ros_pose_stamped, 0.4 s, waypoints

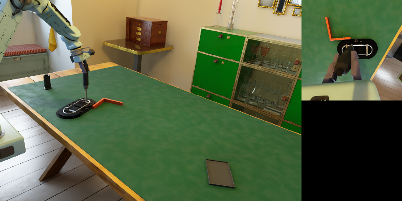R 575 58 230, 19 -32 -93, -86 -50 0, 28. Base. Camera -91 -993 640, 69 59 -42, 68 -73 8
pose: {position: {x: 0.5754, y: 0.0585, z: 0.2305}, orientation: {x: 0.852, y: -0.489, z: 0.163, w: 0.093}}
gripper: {position: 0.0275}
base: {forward: 0.0000, left: 0.0000, turn_left: 0.000}

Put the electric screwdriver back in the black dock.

pose: {position: {x: 0.5655, y: 0.2132, z: 0.2698}, orientation: {x: 0.904, y: -0.385, z: 0.173, w: 0.071}}
gripper: {position: 0.0000}
base: {forward: 0.0000, left: -0.0001, turn_left: 0.000}
